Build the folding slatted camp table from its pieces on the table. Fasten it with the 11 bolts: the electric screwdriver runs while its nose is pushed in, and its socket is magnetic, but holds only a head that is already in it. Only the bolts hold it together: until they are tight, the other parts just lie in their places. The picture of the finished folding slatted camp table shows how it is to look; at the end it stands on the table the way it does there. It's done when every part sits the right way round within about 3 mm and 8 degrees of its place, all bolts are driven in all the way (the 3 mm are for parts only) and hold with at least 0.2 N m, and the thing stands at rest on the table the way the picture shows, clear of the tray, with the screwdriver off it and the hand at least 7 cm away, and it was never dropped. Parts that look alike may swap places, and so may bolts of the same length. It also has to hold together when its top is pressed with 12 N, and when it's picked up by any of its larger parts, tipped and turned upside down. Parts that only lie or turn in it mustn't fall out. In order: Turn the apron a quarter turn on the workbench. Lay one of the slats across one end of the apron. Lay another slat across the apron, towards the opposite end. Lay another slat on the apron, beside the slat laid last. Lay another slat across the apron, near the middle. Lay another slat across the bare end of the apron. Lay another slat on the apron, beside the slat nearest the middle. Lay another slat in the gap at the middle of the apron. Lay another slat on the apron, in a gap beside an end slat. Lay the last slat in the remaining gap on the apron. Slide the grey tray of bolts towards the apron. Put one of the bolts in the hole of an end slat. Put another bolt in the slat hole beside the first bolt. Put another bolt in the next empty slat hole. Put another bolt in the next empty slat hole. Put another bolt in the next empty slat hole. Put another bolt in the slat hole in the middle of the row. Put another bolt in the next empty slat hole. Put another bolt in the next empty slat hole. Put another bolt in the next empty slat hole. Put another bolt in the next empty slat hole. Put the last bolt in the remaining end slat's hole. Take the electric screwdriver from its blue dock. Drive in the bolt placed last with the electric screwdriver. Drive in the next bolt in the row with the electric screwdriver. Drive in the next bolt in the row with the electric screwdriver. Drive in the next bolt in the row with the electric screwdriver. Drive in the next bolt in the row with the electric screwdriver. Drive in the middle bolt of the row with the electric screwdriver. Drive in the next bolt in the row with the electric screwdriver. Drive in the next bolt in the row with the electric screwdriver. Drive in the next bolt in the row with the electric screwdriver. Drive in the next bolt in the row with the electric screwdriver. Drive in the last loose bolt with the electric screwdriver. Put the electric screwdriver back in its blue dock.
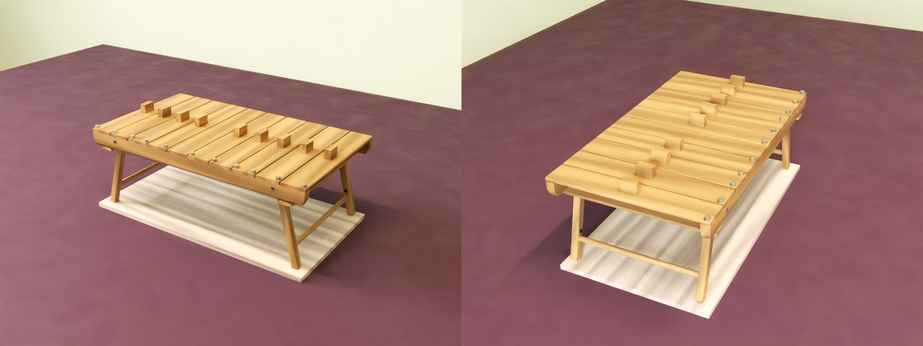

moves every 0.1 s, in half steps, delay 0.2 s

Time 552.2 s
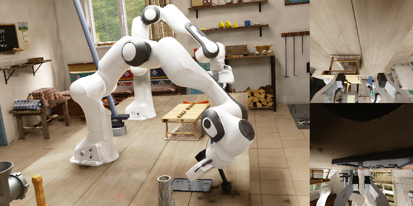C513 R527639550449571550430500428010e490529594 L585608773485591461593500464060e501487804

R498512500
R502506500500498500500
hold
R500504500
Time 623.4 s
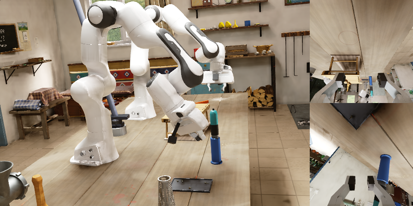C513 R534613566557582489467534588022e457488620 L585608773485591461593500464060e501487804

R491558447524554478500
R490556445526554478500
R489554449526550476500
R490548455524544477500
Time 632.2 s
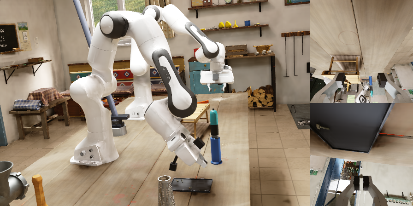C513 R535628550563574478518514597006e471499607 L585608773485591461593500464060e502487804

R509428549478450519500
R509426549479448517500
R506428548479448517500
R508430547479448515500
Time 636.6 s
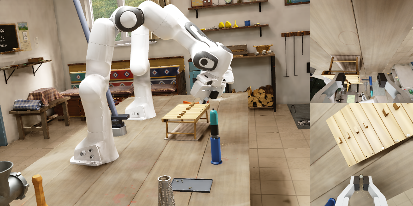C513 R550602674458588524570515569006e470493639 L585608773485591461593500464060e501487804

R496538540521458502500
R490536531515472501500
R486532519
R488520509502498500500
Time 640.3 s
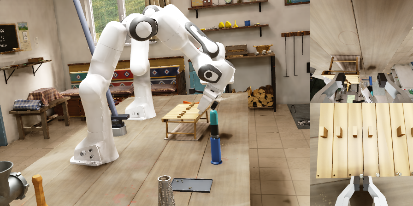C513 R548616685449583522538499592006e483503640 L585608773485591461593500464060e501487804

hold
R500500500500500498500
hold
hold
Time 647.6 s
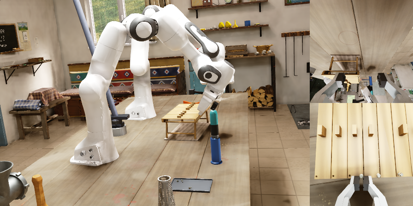C513 R548617685450584522538499592012e483503640 L585608773485591461593500464060e501487804

hold
hold
hold
R503492497
R509480494498502500511
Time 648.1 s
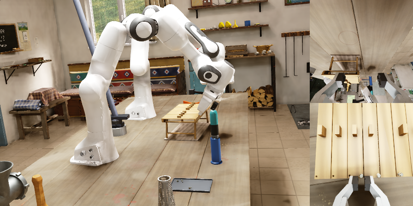C513 R548617685450584522538499592011e483503640 L585608773485591461593500464060e501487804

R511468483496510501500
R506464472490520502500
R501466455484536501500
R492472444480548502500
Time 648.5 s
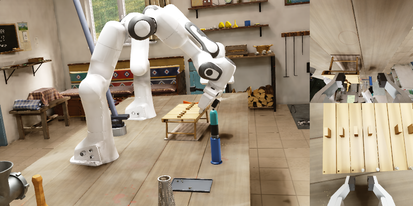C513 R550614683450584522541500591022e482502640 L585608773485591461593500464060e501487804

R486474434478556503500
R482474434476558503500
R484474434478560503500
R483476432480558504500
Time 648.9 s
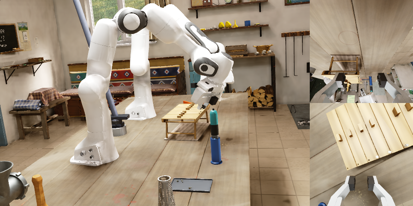C513 R548607670458587526572514568022e473495638 L585608773485591461593500464060e502487804

R483476430483558506500
R485474432483560506500
R485474432483560508500
R486474434485560507500
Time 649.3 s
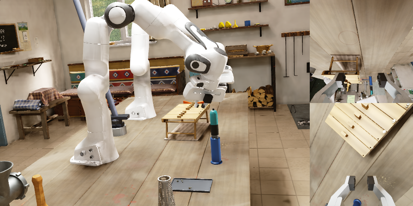C513 R544602656467590530593524528022e463489635 L585608773485591461593500464060e502487804

R485476432488560509500
R486474434490560508500
R483474432492560510500
R484474434492560510500
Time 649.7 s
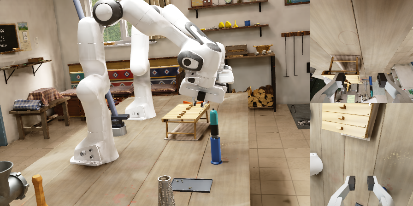C513 R541596642476591533593531482022e453485633 L585608773485591461593500464060e502487804

R484478434494562510500
R484480434494562511500
R483482432496562511500
R482488434499562513500
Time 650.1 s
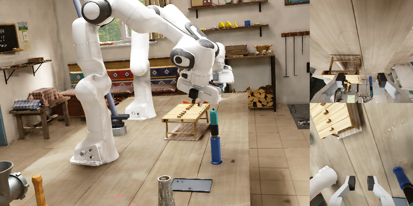C513 R538592629485592537576534445022e445483632 L585608773485591461593500464060e502487804

R483494432501562512500
R483502432503562514500
R483508432503560514500
R484516434505560513500
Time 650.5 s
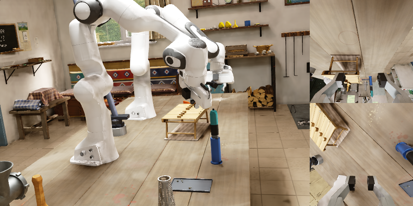C513 R534589613496591541535539415022e440482630 L585608773485591461593500464060e501487804

R486522434505560515500
R486528434507560515500
R486534434509558514500
R484540434510558516500
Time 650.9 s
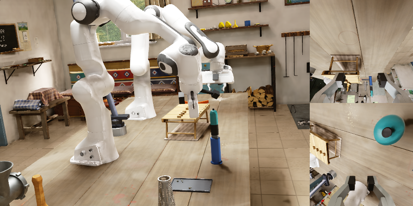C513 R532592601504590543495544410022e440483628 L585608773485591461593500464060e501487804

R484542434512558516500
R484542436514556515500
R484544436514554515500
R486544435514554517500
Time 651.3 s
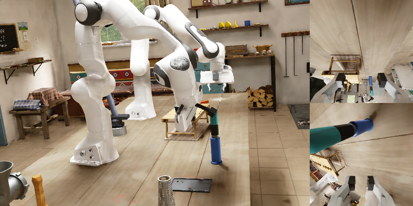C513 R528601585514587547448547428022e446484623 L585608773485591461593500464060e501487804

R484544436516554517500
R484542436518554517500
R485544438520554518500
R484544436520554518500
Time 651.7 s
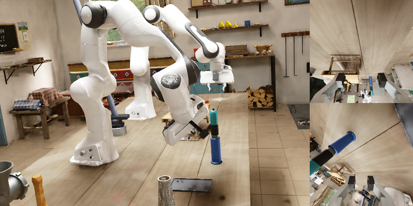C513 R525610572523584550420545461022e453488615 L585608773485591461593500464060e501487804

R484546436522552518500
R484544434523552520500
R486546435525550519500
R486544435527550519500
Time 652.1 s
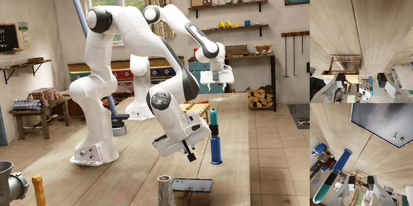C513 R522618560531580552407537497022e461494606 L585608773485591461593500464060e501487804

R484544434527550521500
R484542436529548520500
R486538444526542517500e523548456
R486536452521536514500
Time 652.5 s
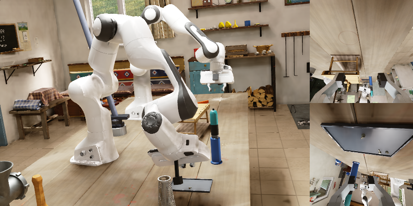C513 R519629544539575554411516542022e468503596 L585608773485591461593500464060e501487804

R493528469514522509500
R494526483507510505500
R499516496
R500508500
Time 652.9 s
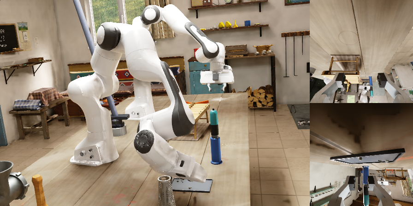C513 R516636536544571556421500562022e472512588 L585608773485591461593500464060e501487804

hold
hold
R500500500500502500500
hold
hold
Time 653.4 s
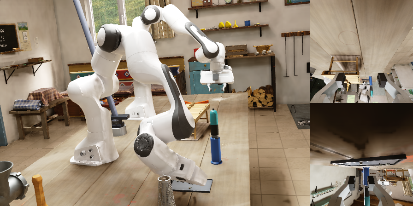C513 R516637535544570556422500562022e472514587 L585608773485591461593500464060e501487804

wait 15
R500500502500500500489
R503502505
R508508509
R513516512
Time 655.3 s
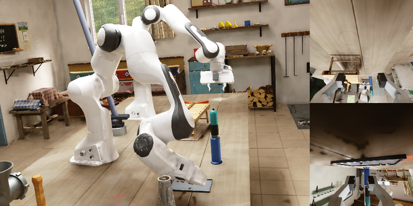C513 R516637536544570555422500563017e472514587 L585608773485591461593500464060e501487804

R513522514
R510520510
R503518503500502500500
R498512500
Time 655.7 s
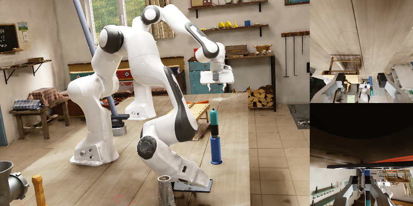C513 R519641538544570555422500563011e474515587 L585608773485591461593500464060e501487804

R498506500
R502502500
R502504500
R500506500
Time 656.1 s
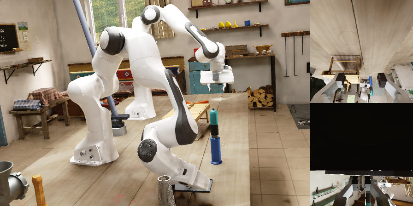C513 R519643538545570555423500563011e474517586 L585608773485591461593500464060e501487804

R500506500
hold
R500502500500500500489
hold
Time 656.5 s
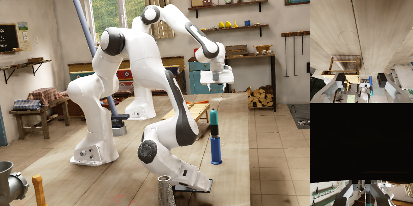C513 R519644538545570555423500563011e475517586 L585608773485591461593500464060e501487804

hold
hold
hold
hold
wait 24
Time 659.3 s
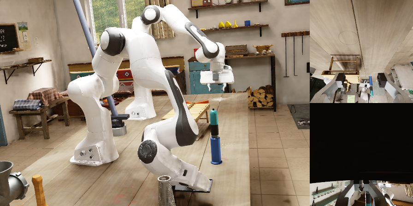C513 R519644538545570555423500563006e475517586 L585608773485591461593500464060e501487804

R500500500
R498488502
R499474506498496498500
R503456514490488494500
R506452529484476491500
R510450545477464487500
R512454557473456481500
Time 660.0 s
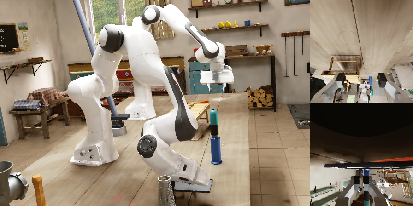C513 R519639540544571555420503561006e473513588 L585608773485591461593500464060e501487804

R515454560471452480500
R515452560471450482500
R515452562473448481500
R513452561473446481500
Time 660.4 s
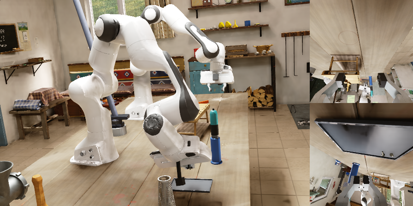C513 R521629550538576553408524532006e469502598 L585608773485591461593500464060e502487804

R513454563476446483500
R515452560478448482500
R515452562480446484500
R515452560480446484500
